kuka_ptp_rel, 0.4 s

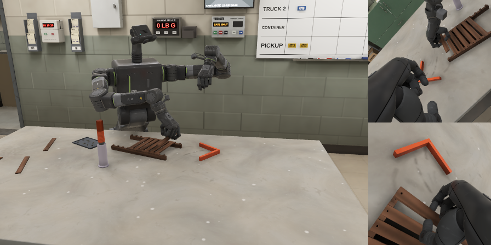R joints 88 13 -72 66 69 -74 10, 625 -1 66, -14 -12 -98, 74 65 -18, 7, tips 18 31 106, 18 62 108, 7 45 63, -10 43 56, -22 42 51. L joints 103 66 -64 110 101 -79 1, 469 252 253, 0 0 -100, -71 71 0, 18, tips 17 -24 107, 17 -70 107, 6 -44 74, -10 -40 66, -21 -39 59. Torso joints 180. Base. Camera 1980 -471 618, -88 36 -31, 38 93 -1

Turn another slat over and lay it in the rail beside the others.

R: PTP_REL {A1 -3.36, A2 -1.07, A3 -2.02, A4 -1.36, A5 -4.26, A6 3.74, A7 0.07}
R: GRIP(0.0)
L: GRIP(18.6)
